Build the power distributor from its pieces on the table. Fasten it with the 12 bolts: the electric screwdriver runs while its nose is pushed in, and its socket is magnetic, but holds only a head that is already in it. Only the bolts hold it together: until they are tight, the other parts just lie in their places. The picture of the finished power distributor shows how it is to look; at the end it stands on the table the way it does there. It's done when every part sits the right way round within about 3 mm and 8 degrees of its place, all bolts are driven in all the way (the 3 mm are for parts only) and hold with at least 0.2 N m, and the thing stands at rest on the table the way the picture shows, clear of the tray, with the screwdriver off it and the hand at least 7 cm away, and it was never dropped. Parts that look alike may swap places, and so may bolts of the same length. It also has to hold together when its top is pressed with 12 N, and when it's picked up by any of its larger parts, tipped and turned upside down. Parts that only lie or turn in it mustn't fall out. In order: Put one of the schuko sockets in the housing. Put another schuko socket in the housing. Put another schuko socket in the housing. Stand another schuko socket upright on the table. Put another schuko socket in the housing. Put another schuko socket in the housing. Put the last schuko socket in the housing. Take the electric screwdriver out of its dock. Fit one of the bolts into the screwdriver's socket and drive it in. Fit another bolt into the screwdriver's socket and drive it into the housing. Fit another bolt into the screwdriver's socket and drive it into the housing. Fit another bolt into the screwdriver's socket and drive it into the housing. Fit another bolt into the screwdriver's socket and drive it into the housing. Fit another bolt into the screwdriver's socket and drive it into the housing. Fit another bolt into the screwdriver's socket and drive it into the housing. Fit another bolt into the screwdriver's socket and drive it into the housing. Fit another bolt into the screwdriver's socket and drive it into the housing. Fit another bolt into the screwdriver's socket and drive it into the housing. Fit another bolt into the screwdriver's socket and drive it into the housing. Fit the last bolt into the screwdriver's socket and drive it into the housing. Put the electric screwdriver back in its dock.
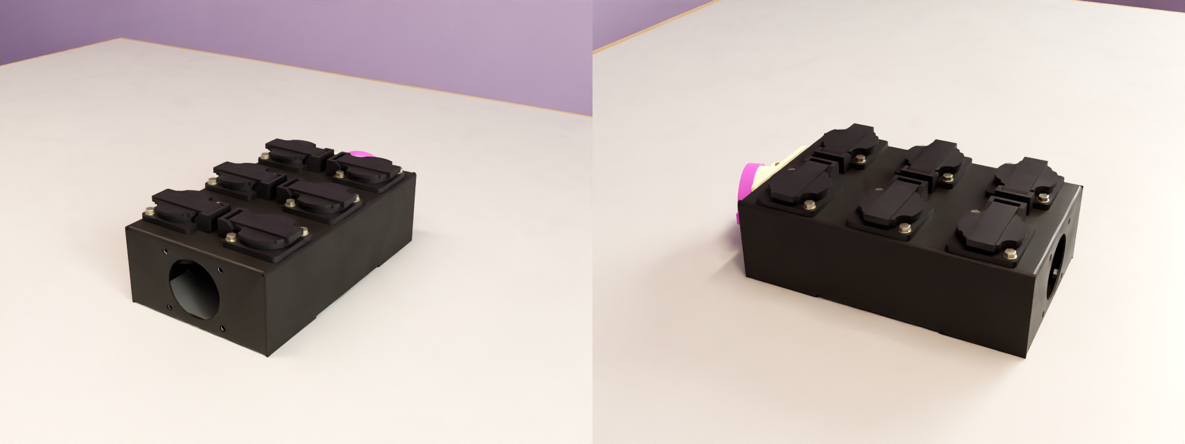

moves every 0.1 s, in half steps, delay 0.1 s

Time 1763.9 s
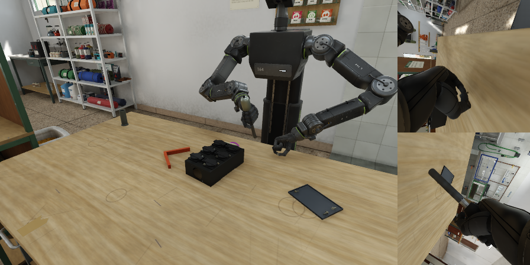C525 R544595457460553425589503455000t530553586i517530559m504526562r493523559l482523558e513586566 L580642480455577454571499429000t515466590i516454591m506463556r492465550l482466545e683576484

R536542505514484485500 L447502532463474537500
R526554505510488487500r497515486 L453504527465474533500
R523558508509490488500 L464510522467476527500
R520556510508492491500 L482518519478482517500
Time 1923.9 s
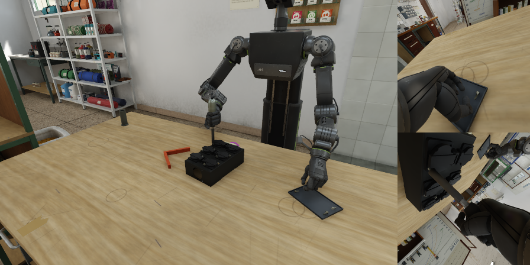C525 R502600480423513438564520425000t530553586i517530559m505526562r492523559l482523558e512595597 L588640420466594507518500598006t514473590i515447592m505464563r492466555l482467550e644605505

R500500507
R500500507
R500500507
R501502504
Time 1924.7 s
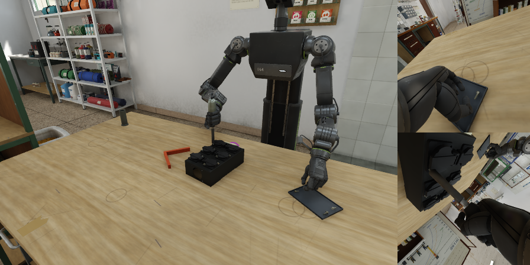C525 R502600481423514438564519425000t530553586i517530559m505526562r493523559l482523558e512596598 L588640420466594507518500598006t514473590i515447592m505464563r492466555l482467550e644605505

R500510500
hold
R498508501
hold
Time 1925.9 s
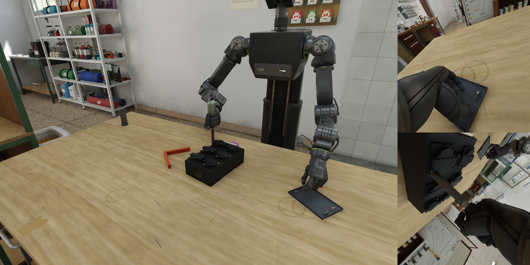C525 R501602480423515438564519426000t530553586i516530559m505526562r492523559l482523558e512596598 L588640420466594507518500598006t514473590i515447592m505464563r492466555l482467550e644605505

Rr499514486
hold
Ri501507488
hold
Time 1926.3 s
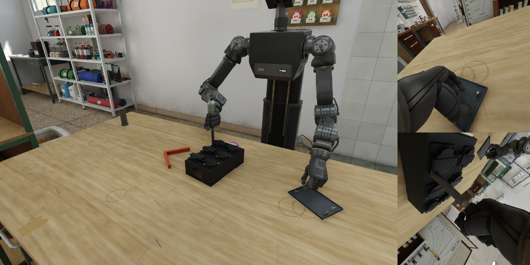C525 R501602480423515438564519426000t530553586i517530559m505526562r493523559l482523558e512595597 L588640420466594507518500598006t514473590i515447592m505464563r492466555l482467550e644605505

hold
R501510502
hold
hold
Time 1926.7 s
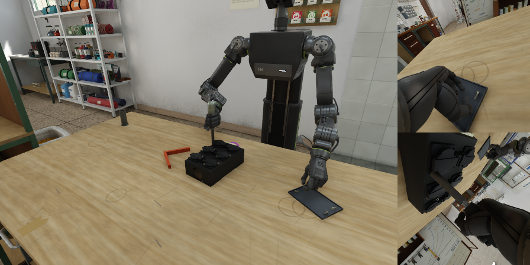C525 R501602480423515438564519426000t530553586i517530559m505526562r493523559l482523558e512596597 L588640420466594507518500598006t514473590i515447592m505464563r492466555l482467550e644605505

hold
hold
hold
hold
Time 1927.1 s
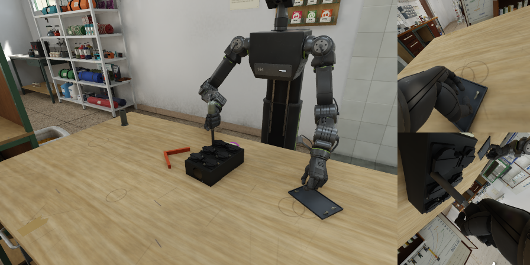C525 R501602480423515438564519426000t530553586i517530559m505526562r493523559l482523558e512596597 L588640420466594507518500598006t514473590i515447592m505464563r492466555l482467550e644605505

hold
hold
hold
hold
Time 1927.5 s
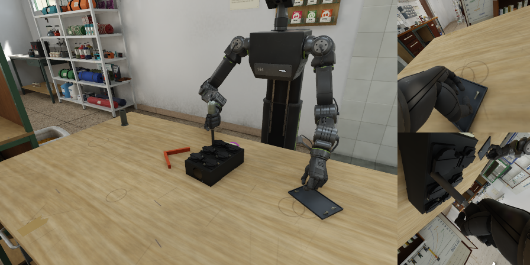C525 R502602480423515438564519426000t530553586i517530559m505526562r493523559l482523558e512596597 L588640420466594507518500598006t514473590i515447592m505464563r492466555l482467550e644605505

hold
hold
hold
R501500502m500513487
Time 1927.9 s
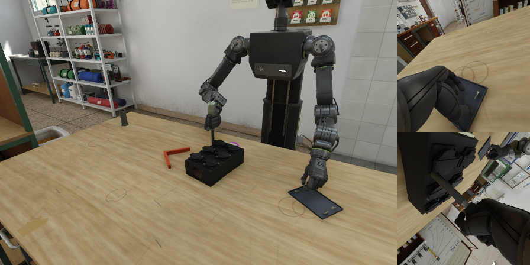C525 R502602480423515437564519426000t530553586i517530559m505526562r493523559l482523558e512596598 L588640420466594507518500598006t514473590i515447592m505464563r492466555l482467550e644605505

R502496503
R502494503
R502494503
hold
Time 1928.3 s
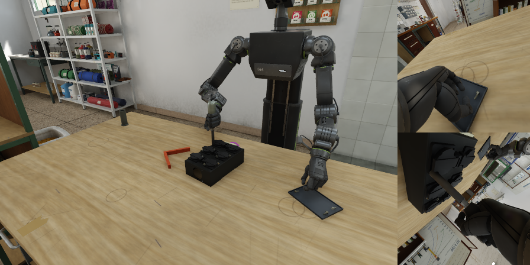C525 R502602480423514438564520426000t530553586i517530559m505526562r493523559l482523558e512596598 L588640420466594507518500598006t514473590i515447592m505464563r492466555l482467550e644605505

hold
R502500503
hold
hold
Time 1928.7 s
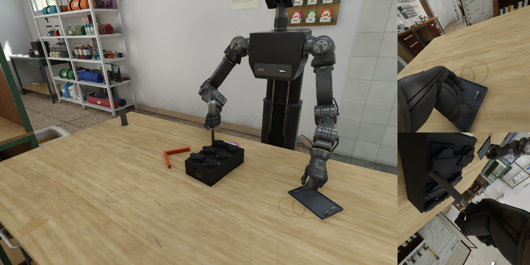C525 R502601481423514438564520425000t530553586i517530559m505526562r493523559l482523558e512596598 L588640420466594507518500598006t514473590i515447592m505464563r492466555l482467550e644605505

hold
hold
hold
hold
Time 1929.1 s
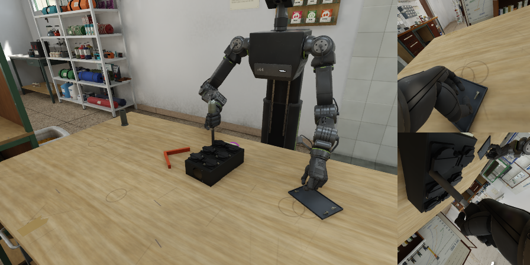C525 R502601481423514438564519425000t530553586i517530559m505526562r493523559l482523558e513596598 L588640420466594507518500598006t514473590i515447592m505464563r492466555l482467550e644605505

hold
Ri500507488
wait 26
Rm499513486
hold
hold
hold
hold
hold
hold
hold
Rm500513487
hold
hold
hold
hold
hold
hold
hold
hold
hold
hold
hold
Rm500514487
hold
hold
Ri501507488
hold
hold
hold
hold
hold
hold
hold
hold
Ri500507488
hold
hold
hold
hold
hold
hold
hold
hold
hold
hold
hold
hold
hold
hold
hold
hold
hold
hold
hold
hold
hold
hold
hold
hold
hold
Rm499513487
hold
hold
hold
hold
hold
hold
hold
hold
hold
hold
hold
hold
hold
hold
hold
Rm500514487
hold
hold
hold
hold
hold
hold
hold
hold
hold
hold
hold
hold
hold
hold
hold
Lt500502501i500499500
L498500501
Ri501507487 L494502502500498500500t500502500
L490506503
L488506504
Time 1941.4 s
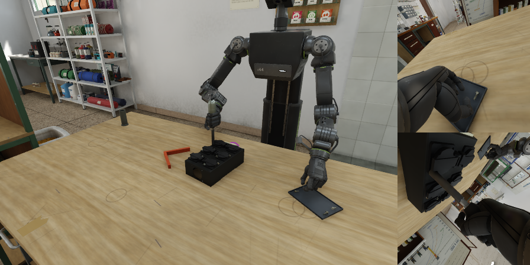C525 R502601481423514438564519425000t530553586i517530559m505526562r493523559l482523558e513596598 L587641420466594507518500598008t514475590i515446592m505463563r492466555l482467550e644605505

L488506504500498500500
L490506503
L490506503500496500500
L490508503e493498498
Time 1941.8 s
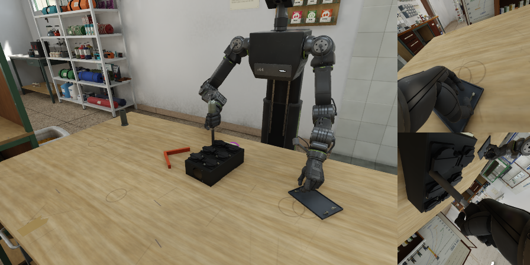C525 R502601481423514438564519425000t530553586i517530559m505526562r493523559l482523558e513596598 L585642420466594506517500599008t514476590i515446592m505463563r492466555l482467550e642605506

L488508504
L488508504500498500500e501498494
Rm500513487 L488508504
L490508503498496501500e502498493
